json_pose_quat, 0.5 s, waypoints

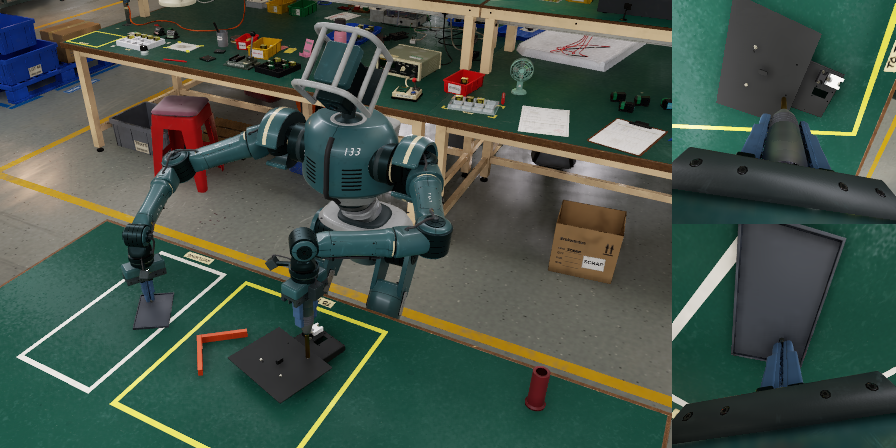R 500 -393 15, 0 0 -100, 87 -49 0, 2. L 517 148 171, 0 0 -100, -98 17 0, 37. Base. Camera 1550 816 1202, -74 -42 -53, -49 87 -1
{"right": {"position": [0.500, -0.393, 0.015], "rotation": [0.001, -0.862, -0.507, -0.001], "gripper": 0.002}, "left": {"position": [0.517, 0.148, 0.171], "rotation": [0.003, 0.643, -0.766, 0.000], "gripper": 0.037}, "base": [0.000, 0.000, 0.000]}

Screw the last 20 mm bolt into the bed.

{"right": {"rotation": [0.001, -0.863, -0.505, -0.001], "gripper": 0.000}, "left": {"position": [0.517, 0.148, 0.165], "rotation": [0.001, 0.641, -0.767, 0.003], "gripper": 0.000}}
